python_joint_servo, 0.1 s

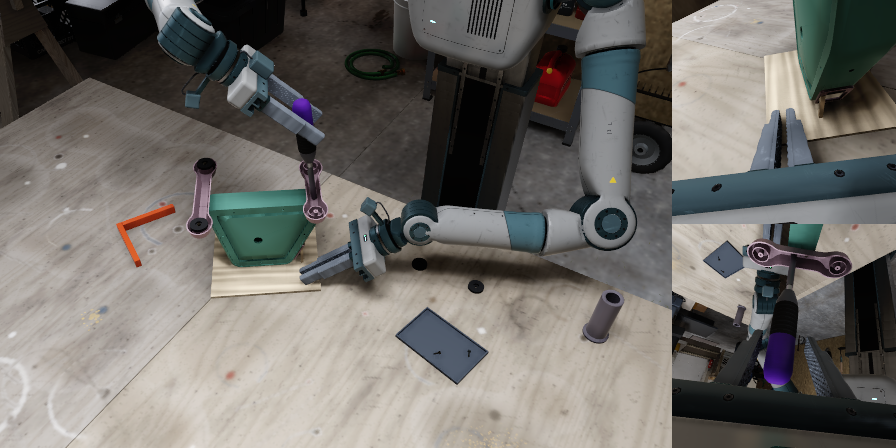R joints 84 41 -78 94 -48 83 -75, 533 -96 348, -43 61 -66, -80 -60 -3, 60. L joints 33 25 -67 100 -155 35 17, 597 -78 22, 50 -69 -53, -81 -59 0, 8. Torso joints 751. Base. Camera 1266 411 976, -61 -38 -70, -53 84 0
right.servo_j([1.462, 0.716, -1.364, 1.633, -0.834, 1.450, -1.314])
right.gripper.move(0.060)
left.servo_j([0.576, 0.432, -1.169, 1.743, -2.710, 0.603, 0.303])
left.gripper.move(0.008)
torso.move(0.751)
base.move(0.000, 0.000, 0.000)

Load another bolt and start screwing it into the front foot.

right.servo_j([1.457, 0.698, -1.366, 1.601, -0.825, 1.467, -1.325])
left.servo_j([0.584, 0.418, -1.197, 1.698, -2.687, 0.639, 0.297])
left.gripper.move(0.009)
torso.move(0.749)
